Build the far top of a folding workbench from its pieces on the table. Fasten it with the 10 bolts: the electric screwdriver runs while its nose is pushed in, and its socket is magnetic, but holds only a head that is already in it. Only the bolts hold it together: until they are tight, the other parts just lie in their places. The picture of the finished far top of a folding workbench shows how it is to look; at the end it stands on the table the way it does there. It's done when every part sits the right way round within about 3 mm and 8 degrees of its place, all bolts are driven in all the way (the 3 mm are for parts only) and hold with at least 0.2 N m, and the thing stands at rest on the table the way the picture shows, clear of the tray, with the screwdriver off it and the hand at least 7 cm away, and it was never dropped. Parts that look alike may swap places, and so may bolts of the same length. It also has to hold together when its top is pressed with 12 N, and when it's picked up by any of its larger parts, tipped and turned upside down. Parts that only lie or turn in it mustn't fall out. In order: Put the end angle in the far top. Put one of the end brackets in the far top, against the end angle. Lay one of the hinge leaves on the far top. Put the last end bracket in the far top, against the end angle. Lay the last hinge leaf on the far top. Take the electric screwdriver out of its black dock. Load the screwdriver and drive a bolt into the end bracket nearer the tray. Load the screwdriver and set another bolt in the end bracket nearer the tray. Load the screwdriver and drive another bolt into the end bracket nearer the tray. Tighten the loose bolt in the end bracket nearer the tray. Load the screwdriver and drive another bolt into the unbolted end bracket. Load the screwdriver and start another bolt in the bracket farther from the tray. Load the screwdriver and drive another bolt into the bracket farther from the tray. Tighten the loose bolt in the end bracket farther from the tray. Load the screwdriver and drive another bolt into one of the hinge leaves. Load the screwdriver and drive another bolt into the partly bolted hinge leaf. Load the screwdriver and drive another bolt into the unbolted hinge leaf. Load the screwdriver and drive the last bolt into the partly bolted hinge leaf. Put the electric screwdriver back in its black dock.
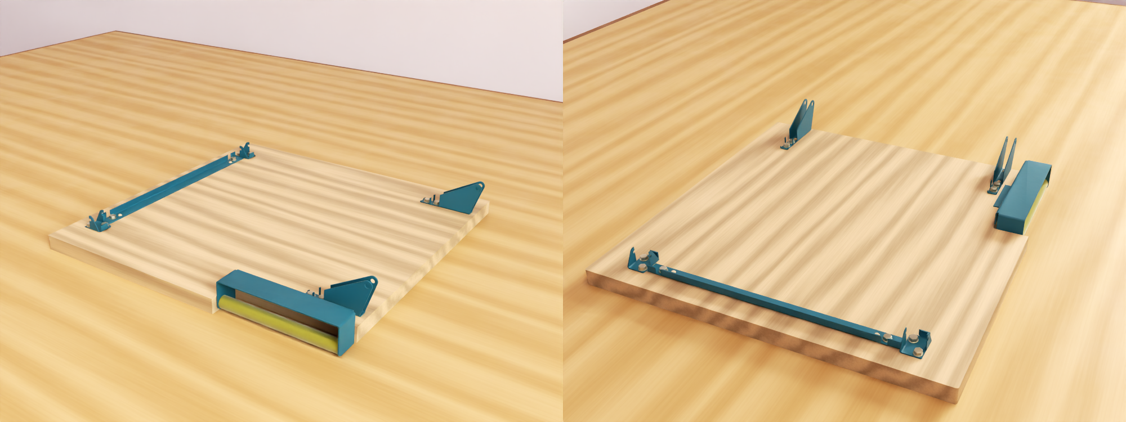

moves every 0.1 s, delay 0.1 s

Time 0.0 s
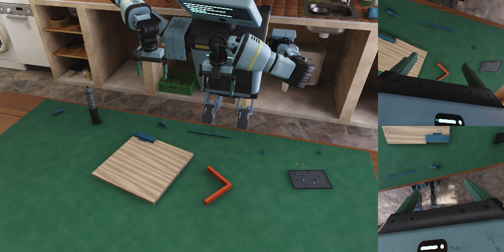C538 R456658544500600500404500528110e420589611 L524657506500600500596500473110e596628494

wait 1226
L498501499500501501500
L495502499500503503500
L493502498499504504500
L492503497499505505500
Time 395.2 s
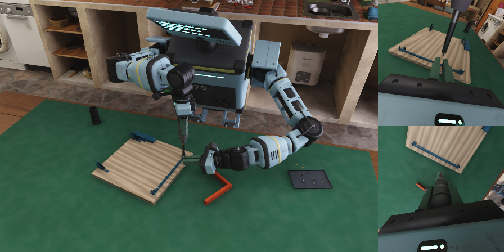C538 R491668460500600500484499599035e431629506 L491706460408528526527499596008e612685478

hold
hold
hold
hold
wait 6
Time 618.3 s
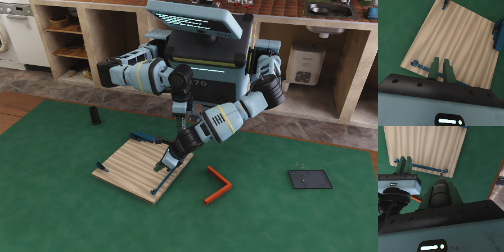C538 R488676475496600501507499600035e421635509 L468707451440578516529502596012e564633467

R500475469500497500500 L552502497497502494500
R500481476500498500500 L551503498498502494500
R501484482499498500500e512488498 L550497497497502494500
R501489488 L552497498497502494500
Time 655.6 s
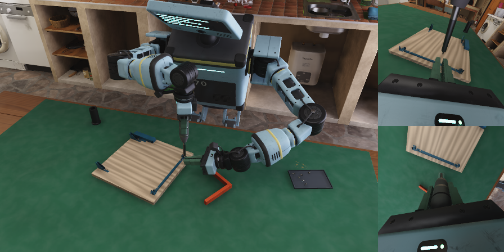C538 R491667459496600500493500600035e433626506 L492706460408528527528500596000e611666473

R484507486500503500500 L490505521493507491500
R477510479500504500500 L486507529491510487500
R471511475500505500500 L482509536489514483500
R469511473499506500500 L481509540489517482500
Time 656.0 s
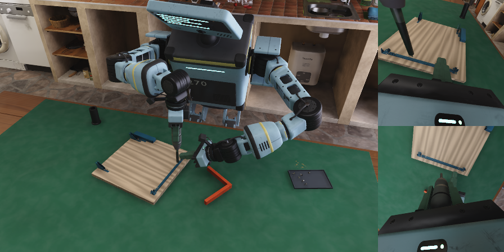C538 R483671452496600501498499600035e431628506 L487709471418545534540505591000e604657469

R468511472499506500500 L483510541490518482500
R471511474500505500500 L486510538492517484500e443461499
R476510478500504500500 L488508532494516487500
R482509483499503500500 L491507523496512490500
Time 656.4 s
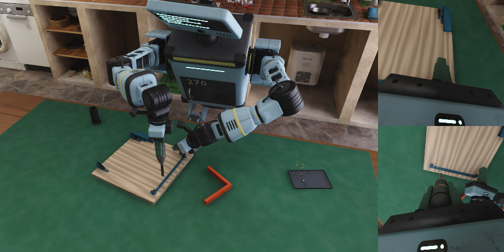C538 R470676440497600501507499600035e431631505 L479713488443569544564504577000e580638465

R488510489499502500500 L495510514498507494500
R494508494 L497511507499504497500
R499507498500501500500 L500510503
R501505500 L501508501
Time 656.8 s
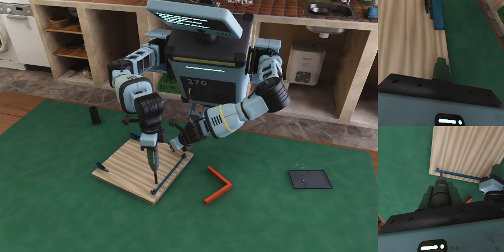C538 R465681436497600500510500600035e432634504 L477717494454575548572500570000e568635466

R501502500 L500505499
L500503499
hold
L500501500
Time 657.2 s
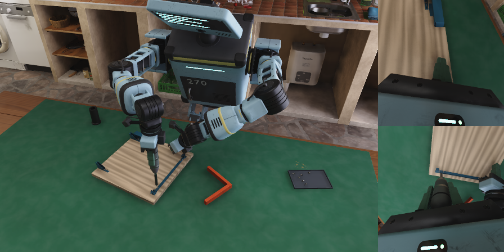C538 R465682436497600501510500599035e432634504 L477719493453574548572500570000e568637466

L500502500
L500503500
L500504500
hold
L500505500
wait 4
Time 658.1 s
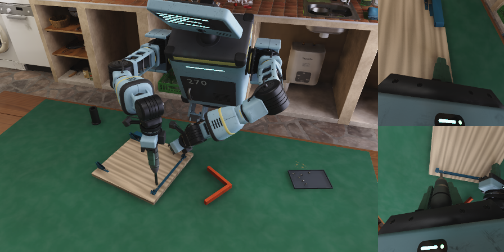C538 R465682436497600501510500599035e432634504 L477719493453574548572500570000e568638466

hold
hold
hold
hold
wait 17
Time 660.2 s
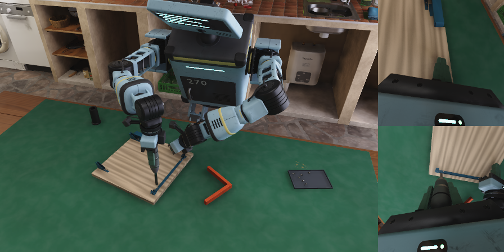C538 R465682436497600501510500599035e432634504 L477719493453574548572500570000e568638466

hold
hold
hold
hold
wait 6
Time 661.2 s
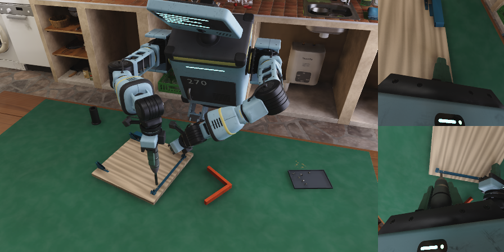C538 R465682436497600501510500599035e432634504 L477719493453574548572500570000e568638466

hold
hold
hold
hold
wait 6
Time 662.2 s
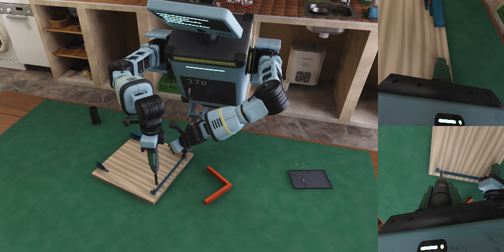C538 R465682436497600501510500599035e432634504 L477719493453574548572500570000e568638466

hold
hold
hold
hold
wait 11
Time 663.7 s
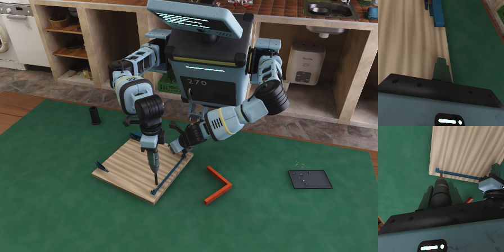C538 R465682436497600501510500599035e432634504 L477719493453574548572500570000e568638466

hold
hold
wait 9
R500500500
R500501500
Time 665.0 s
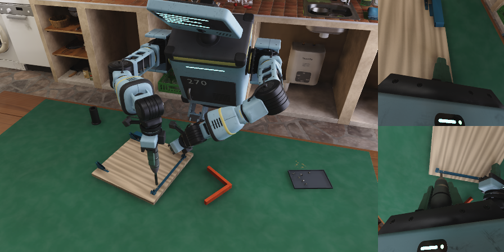C538 R465682436497600501510500599035e432634504 L477719493453574548572500570000e568638466

R500503500
R499505501
R499507501
R499509501
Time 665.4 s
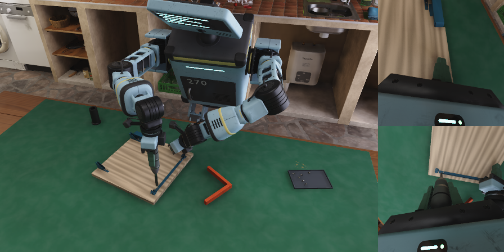C538 R465684437497600501510500599035e432635504 L477719493453574548572500570000e568638466

R499509500
R499507500
R499504500
R499502500
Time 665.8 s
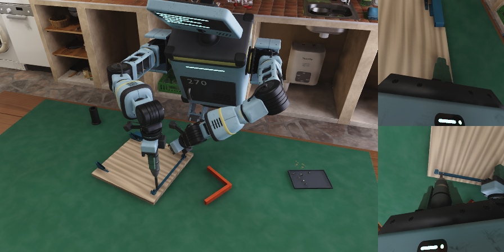C538 R465688437497600501510500599035e431637504 L477719493453574548572500570000e568638466

hold
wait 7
R500500499
hold
R500501500
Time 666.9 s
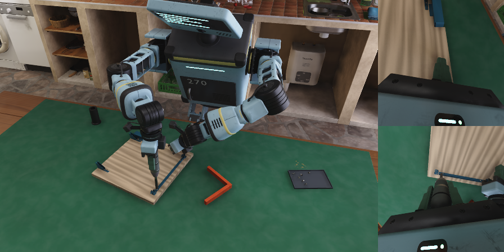C538 R465688437497600500510500599035e431638504 L477719493453574548572500570000e568638466

R499501500
hold
hold
R500500499
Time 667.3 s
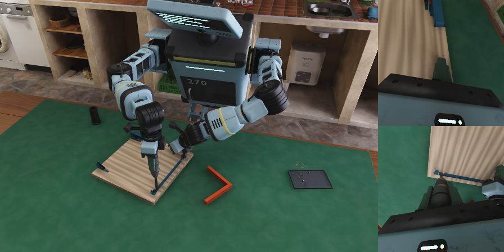C538 R465689437497600500510500599035e430638505 L477719493453574548572500570000e568638466

hold
R501501499
R501501500
hold
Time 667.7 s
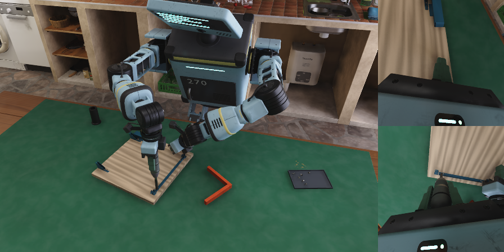C538 R465689437497600501510500599035e431638504 L477719493453574548572500570000e568638466

R499501501
hold
hold
R500501499
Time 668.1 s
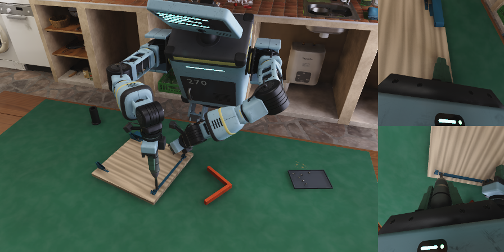C538 R465689437497600500510500599035e430638505 L477719493453574548572500570000e568638466

hold
hold
hold
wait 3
Re500506499
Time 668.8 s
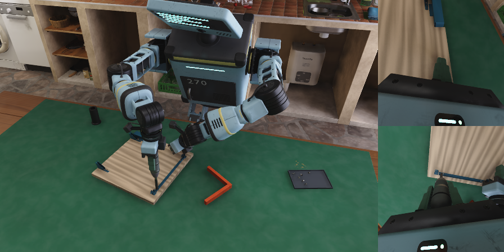C538 R465689437497600500510500599035e431638504 L477719493453574548572500570000e568638466

hold
hold
hold
R500502500
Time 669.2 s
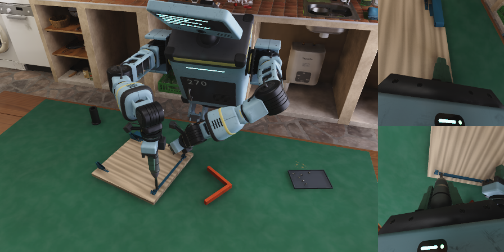C538 R465689437497600500510500599035e431639504 L477719493453574548572500570000e568638466

R500503500
R500504500
R500504500
R500504499
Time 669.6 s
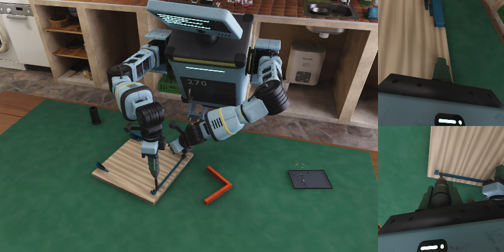C538 R465689437497600500510500599035e430639504 L477719493453574548572500570000e568638466

R500504499
R500504500
R500505500
hold
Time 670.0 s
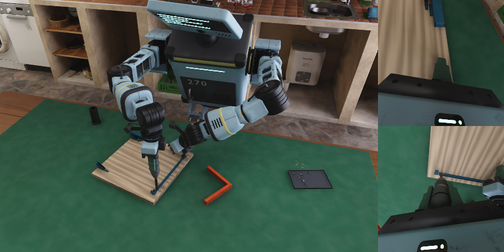C538 R465689437496600500510500599035e431640504 L477719493453574548572500570000e568638466

hold
hold
hold
R500505500
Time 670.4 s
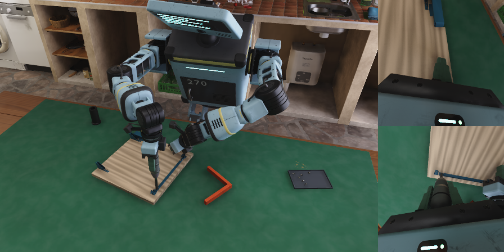C538 R465689437497600500510500599035e430640504 L477719493453574548572500570000e568638466

hold
hold
hold
R500505499
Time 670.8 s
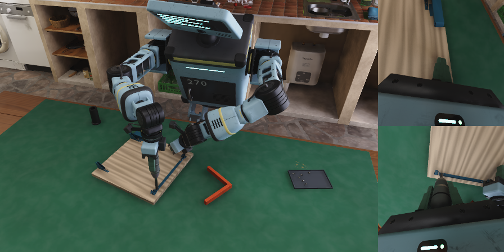C538 R465690437497600500510500599035e430640504 L477719493453574548572500570000e568638466

hold
hold
hold
R499505500
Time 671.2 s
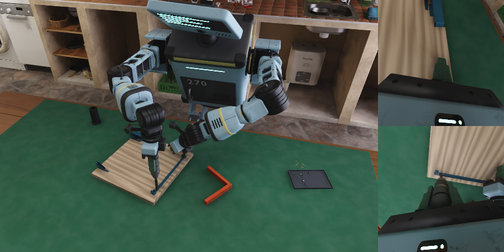C538 R465690437496600500510500599035e431640504 L477719493453574548572500570000e568638466

hold
hold
hold
hold
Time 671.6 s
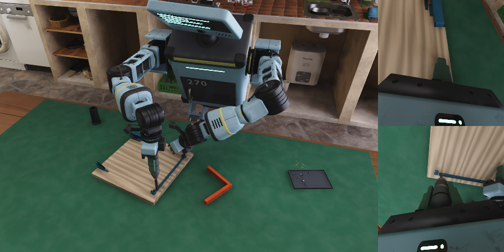C538 R465690437497600500510500599035e430640504 L477719493453574548572501570000e568638466

R500505500
hold
hold
R500505499
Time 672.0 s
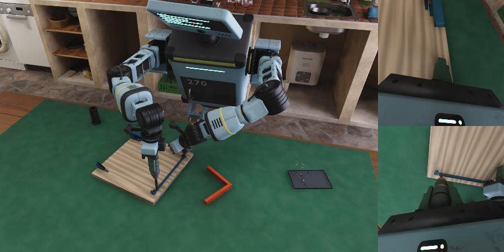C538 R465690437497600500510500599035e430640504 L477719493453574548572500570000e568638466

hold
hold
hold
hold
